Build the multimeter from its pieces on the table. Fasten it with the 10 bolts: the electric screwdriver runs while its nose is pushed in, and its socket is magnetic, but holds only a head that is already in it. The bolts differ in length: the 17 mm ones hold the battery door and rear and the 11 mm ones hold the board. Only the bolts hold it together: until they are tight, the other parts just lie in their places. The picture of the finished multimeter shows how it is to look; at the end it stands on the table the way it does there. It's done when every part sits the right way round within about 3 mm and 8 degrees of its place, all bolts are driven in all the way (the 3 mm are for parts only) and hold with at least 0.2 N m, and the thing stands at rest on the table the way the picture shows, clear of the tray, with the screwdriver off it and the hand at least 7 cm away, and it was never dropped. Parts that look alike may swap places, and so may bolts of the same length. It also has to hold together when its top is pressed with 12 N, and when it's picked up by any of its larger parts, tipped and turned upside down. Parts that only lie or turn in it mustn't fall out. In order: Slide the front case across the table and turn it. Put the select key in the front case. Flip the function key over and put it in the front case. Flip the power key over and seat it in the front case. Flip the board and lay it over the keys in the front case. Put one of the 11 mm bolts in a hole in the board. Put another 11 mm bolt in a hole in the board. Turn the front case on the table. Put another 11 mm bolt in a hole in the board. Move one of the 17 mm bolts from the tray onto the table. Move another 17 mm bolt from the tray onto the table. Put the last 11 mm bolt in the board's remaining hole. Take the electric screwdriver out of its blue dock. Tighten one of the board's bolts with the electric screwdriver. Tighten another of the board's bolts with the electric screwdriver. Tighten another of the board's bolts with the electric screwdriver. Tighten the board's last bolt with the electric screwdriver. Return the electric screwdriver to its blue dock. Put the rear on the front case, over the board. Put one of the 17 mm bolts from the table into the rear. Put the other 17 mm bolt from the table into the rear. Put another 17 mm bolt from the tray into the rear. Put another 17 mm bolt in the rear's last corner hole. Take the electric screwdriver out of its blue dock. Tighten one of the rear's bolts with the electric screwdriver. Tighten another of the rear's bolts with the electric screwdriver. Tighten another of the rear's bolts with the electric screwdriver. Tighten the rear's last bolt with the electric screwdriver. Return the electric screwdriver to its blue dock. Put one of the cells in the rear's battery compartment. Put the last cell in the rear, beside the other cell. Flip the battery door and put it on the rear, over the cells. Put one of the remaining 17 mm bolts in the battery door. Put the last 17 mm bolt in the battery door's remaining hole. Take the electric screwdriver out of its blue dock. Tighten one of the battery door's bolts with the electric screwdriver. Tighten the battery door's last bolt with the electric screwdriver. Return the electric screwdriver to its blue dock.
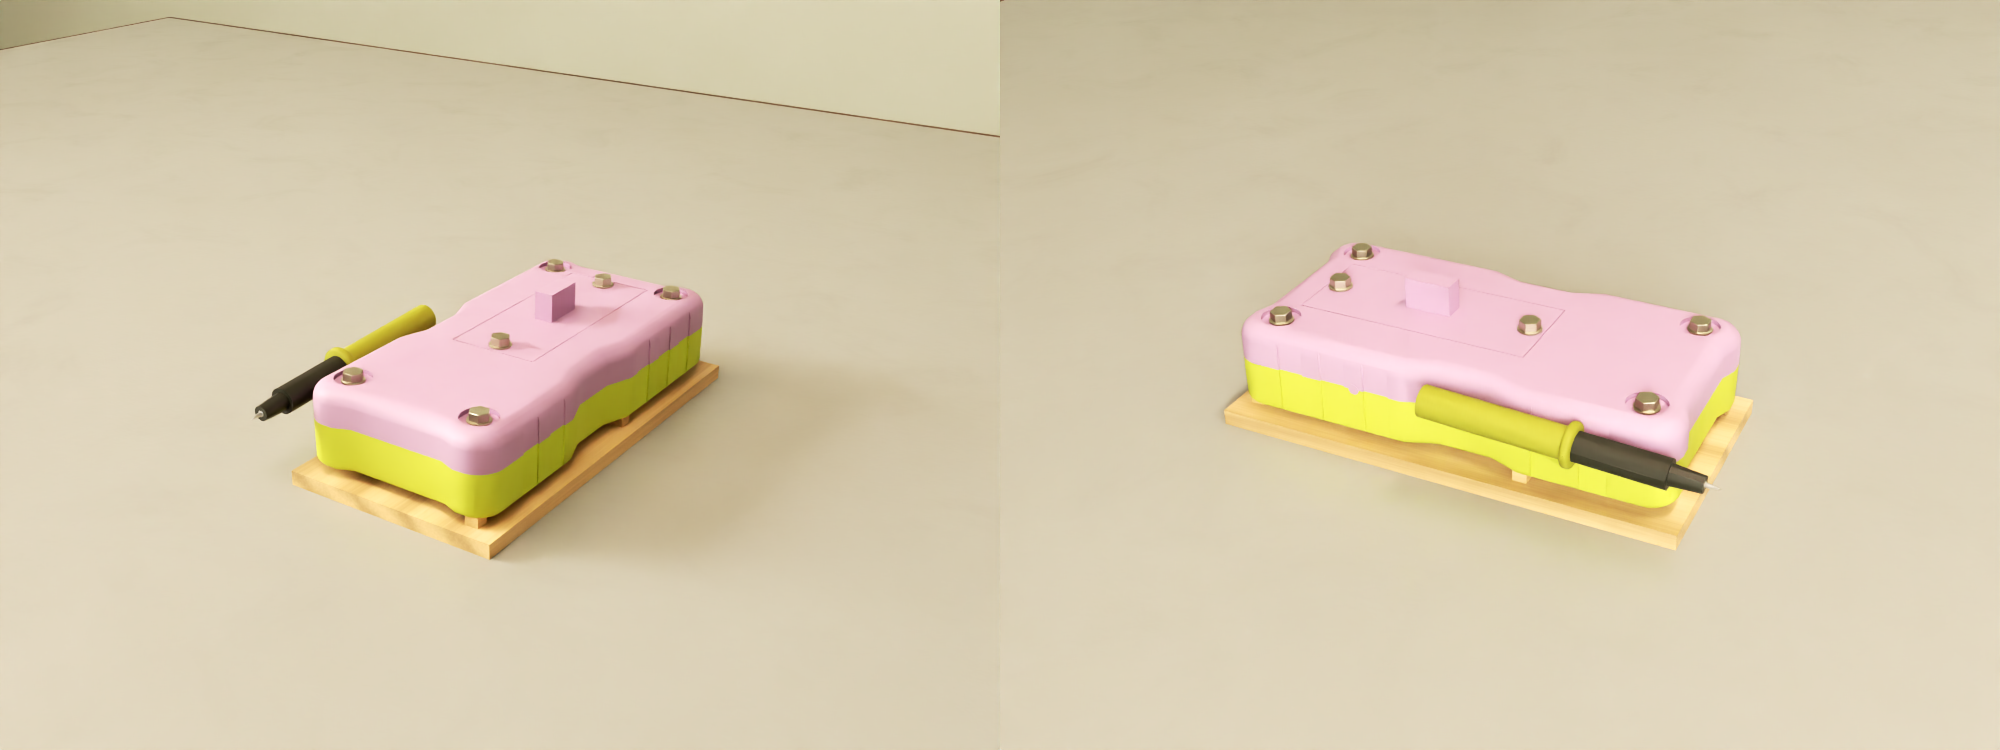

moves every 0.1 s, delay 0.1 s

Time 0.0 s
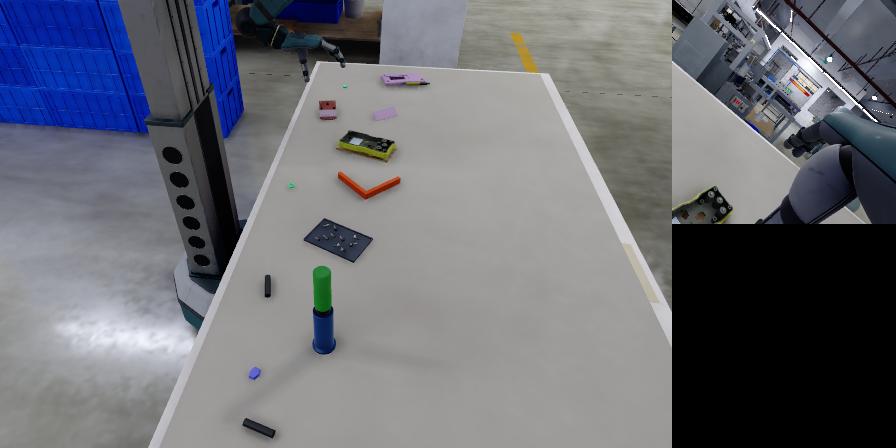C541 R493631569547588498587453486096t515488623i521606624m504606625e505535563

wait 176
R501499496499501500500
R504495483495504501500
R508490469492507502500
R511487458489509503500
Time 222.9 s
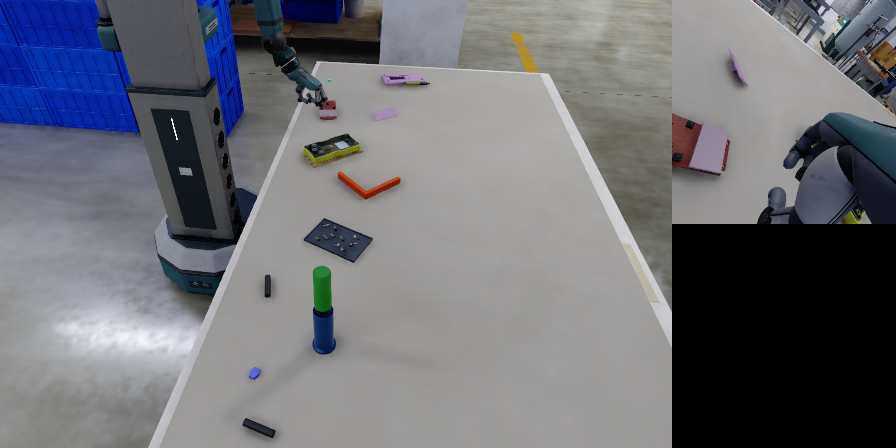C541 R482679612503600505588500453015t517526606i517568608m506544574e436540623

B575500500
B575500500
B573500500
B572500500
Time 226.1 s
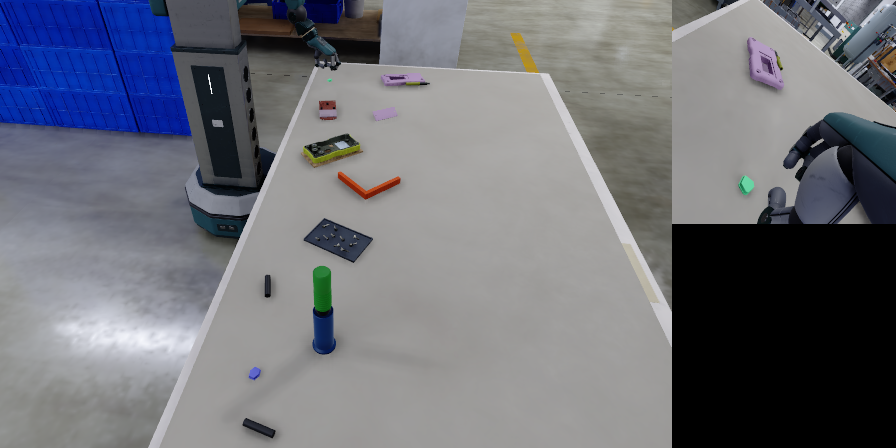C541 R494685697503600505588500453015t517526606i517568608m506544574e452545710

hold
hold
R500504501
R502513503501500499500
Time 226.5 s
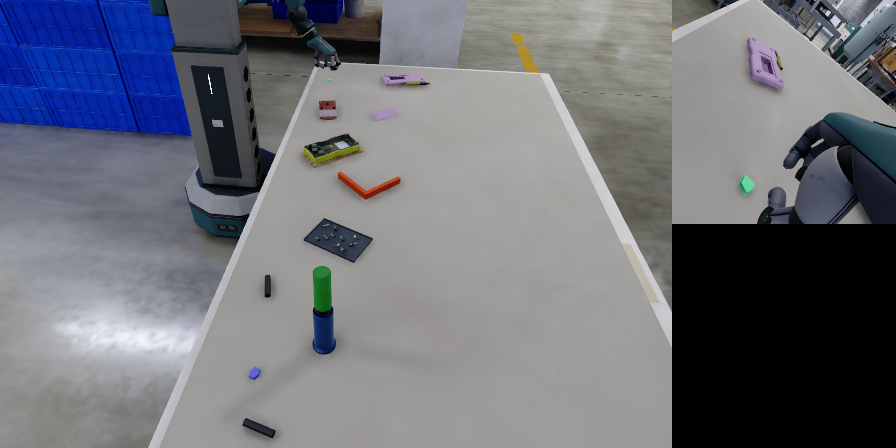C541 R494685697503600505588500453015t517526606i517568608m506544574e452545710

R503522506501501499500
R503526507502501499500
R503525507
R502520504
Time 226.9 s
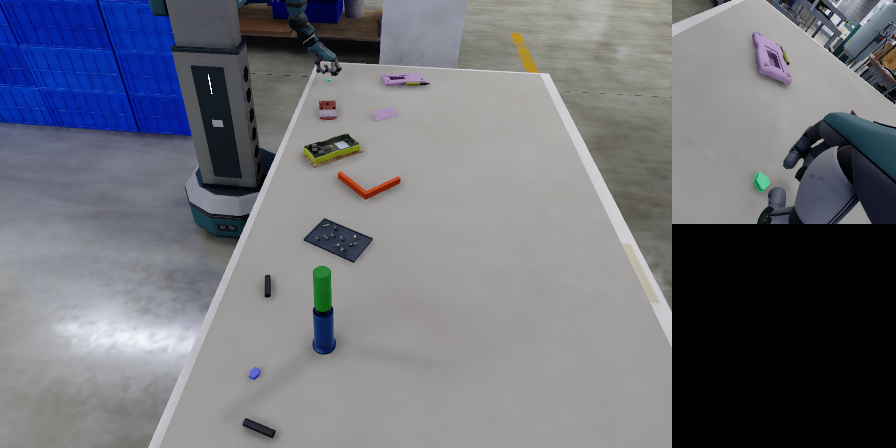C541 R495693698503600506588500452015t517526606i517568608m506544574e456553710

R500513502
R500505500
R500501500
Rt500505500i500495500
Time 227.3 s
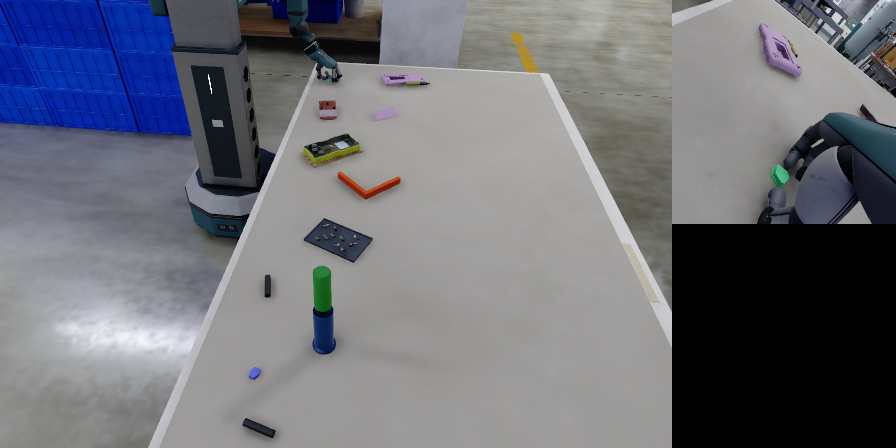C541 R496698700504600507588500452015t517526606i518567608m506544574e458558710

hold
Ri500495500
R500500500t500502500i500495500
Ri500495500
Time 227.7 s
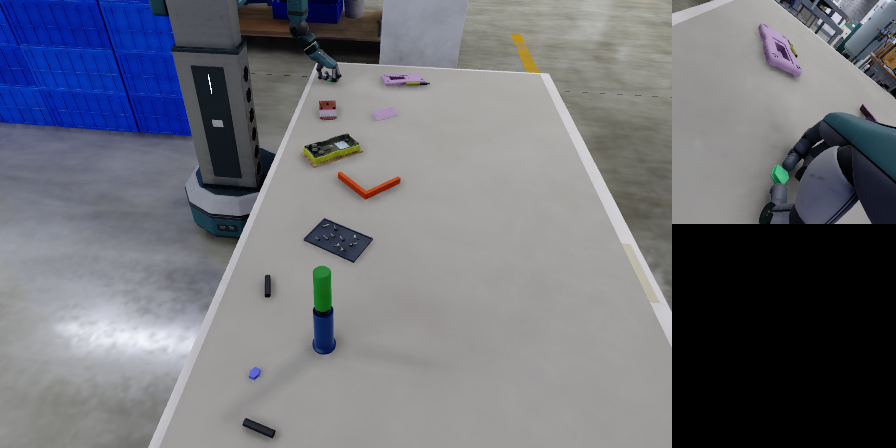C541 R496698699504600507588500452008t517530606i518563608m506544574e458558710

Rt500502500i500495500
Rt500503500i500495500
Rt500501499i500498499
Rt501504498i501495497m500500498
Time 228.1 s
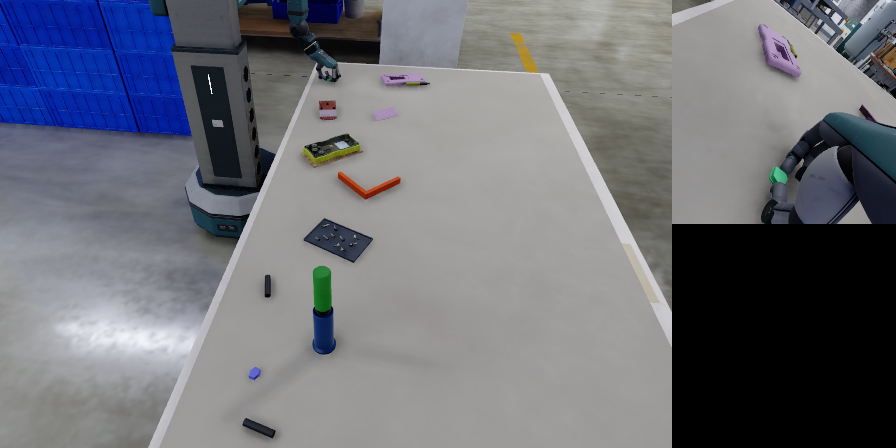C541 R496698699504600507588500452005t517532607i518559609m506544574e458558710

Rt501507496i502492495m500500497
Rt501508496m500500497
Rt501509496i502490495m500500497
Rm500500497
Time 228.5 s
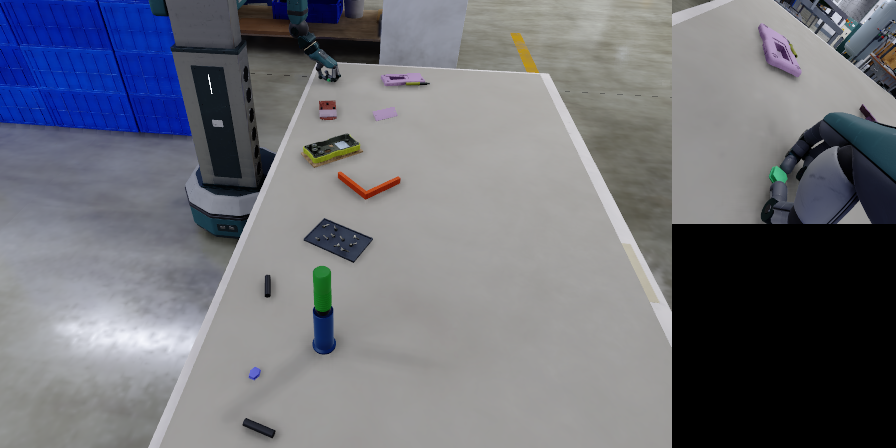C541 R496698699504600507588500452005t518532607i519559608m506544571e458558710

Rm500500497
Rm500500497
Rm500500497
Rm500500497
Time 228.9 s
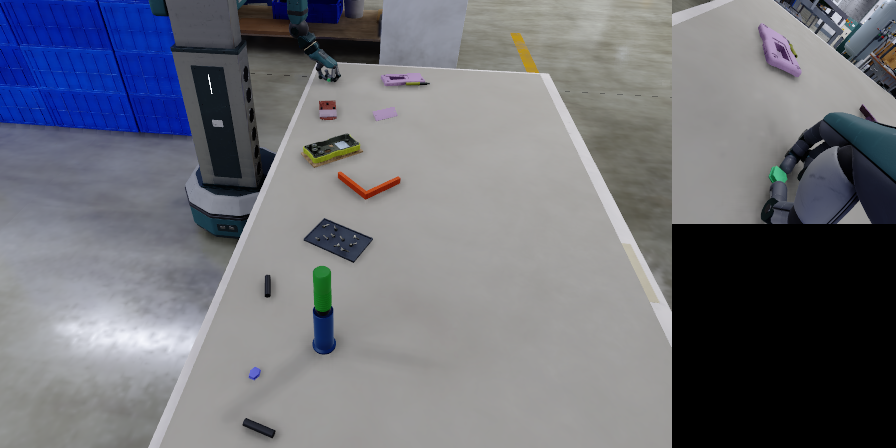C541 R496698699504600507588500452005t518532607i519559609m506544567e458558710

Rm500500497
Rm500501498
Rm500501498
Rt500508496i501491495
R500496500499499500500t500506497i501492496
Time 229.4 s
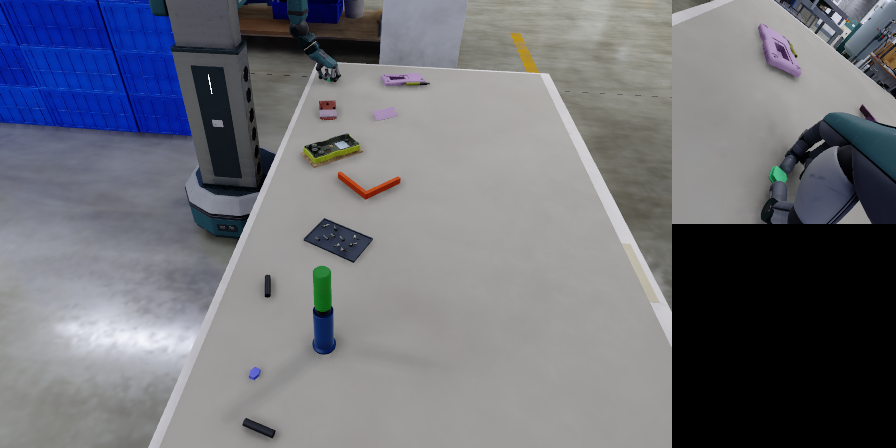C541 R496698699504600507588500452005t518532607i519559609m506545563e458558710

R500490500498497501500i501493496
R501490500495493502500t500505497i501494497
R502493501492488503500t500504497
R501496501491486504500t500504498
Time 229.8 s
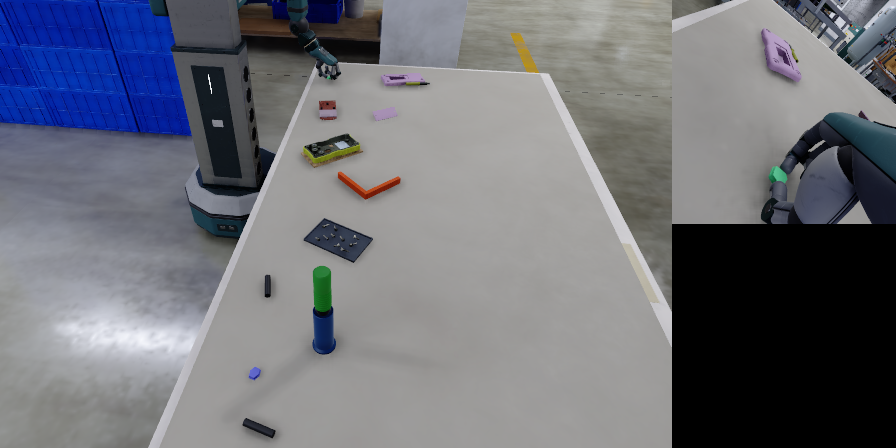C541 R496695699502600504590500457005t518532607i518559609m506545563e457555710

R501496501490485504500i501495497m500500501
R500497501490485502500t499503498
R501498502489485501500m500500502
R501499502489485500500
